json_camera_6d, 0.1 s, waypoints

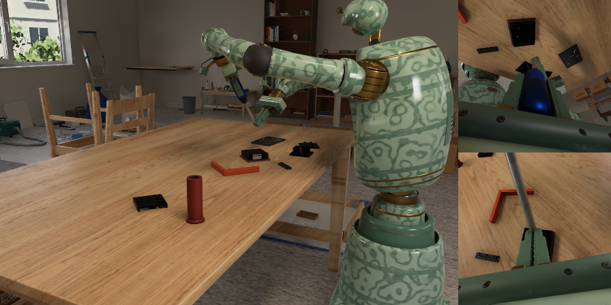R 108 -115 1615, -59 75 -30, -62 -19 76, 2. L 36 -226 1526, 40 75 53, -13 -53 84, 34. Base. Camera 427, 0 -97 -25
{"right": {"position": [0.108, -0.115, 1.615], "rotation": [-0.513, -0.633, -0.580, -0.623, -0.191, 0.759], "gripper": 0.002}, "left": {"position": [0.036, -0.226, 1.526], "rotation": [-0.907, 0.405, 0.114, -0.130, -0.529, 0.839], "gripper": 0.034}, "base": [0.000, 0.000, 0.000]}

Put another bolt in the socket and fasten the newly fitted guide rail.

{"right": {"position": [0.108, -0.113, 1.615], "rotation": [-0.511, -0.636, -0.578, -0.625, -0.186, 0.758], "gripper": 0.003}, "left": {"position": [0.037, -0.224, 1.528], "rotation": [-0.910, 0.398, 0.114, -0.125, -0.528, 0.840], "gripper": 0.000}, "base": [0.000, 0.000, 0.000]}
